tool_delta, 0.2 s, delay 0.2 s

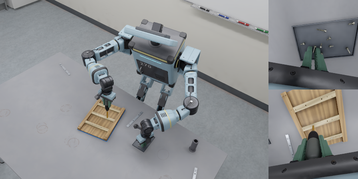R -100 1278 1144, 0 100 0, -87 0 48, 31. L 162 1436 934, 0 100 0, 81 0 58, 9. Base. Camera 2212, 5 70 71, 100 -7 0

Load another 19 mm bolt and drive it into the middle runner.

R500500505500500500469 L500500500500500500501 B500500500
